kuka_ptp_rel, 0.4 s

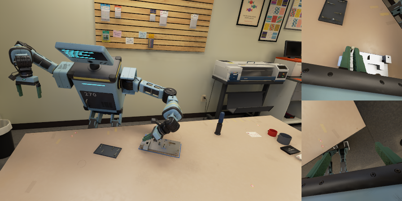R joints 10 128 36 117 126 -82 43, 415 -311 292, 0 0 -100, 0 -100 0, 110. L joints 94 75 -75 79 -45 87 75, 451 427 81, -13 -74 -66, -98 19 -2, 8. Torso joints 356. Base. Camera 1389 478 731, -92 -3 -38, -7 100 7

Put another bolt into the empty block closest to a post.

L: PTP_REL {A1 -0.58, A2 -0.08, A3 -0.12, A4 -0.94, A5 0.31, A6 0.06, A7 -1.03}
L: GRIP(6.4)
